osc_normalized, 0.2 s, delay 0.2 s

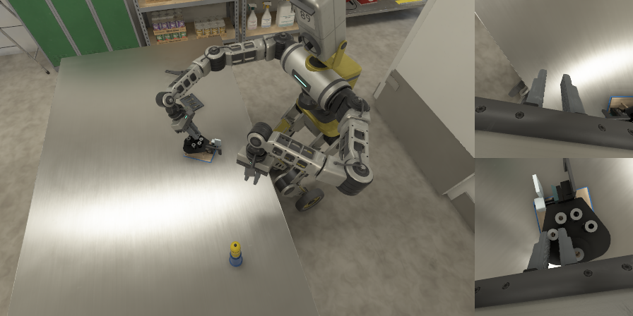R 532 -124 830, -35 36 -86, 72 69 0, 15. L 462 232 932, 15 10 -98, 56 -83 0, 23. Base. Camera 715 603 1743, -26 -49 -83, -88 48 0

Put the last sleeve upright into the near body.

[0.000, 0.000, 0.003, 0.000, 0.000, 0.000, 0.45, 0.000, 0.000, 0.000, 0.000, 0.000, 0.000, 0.57, 0.000, 0.000, 0.000]
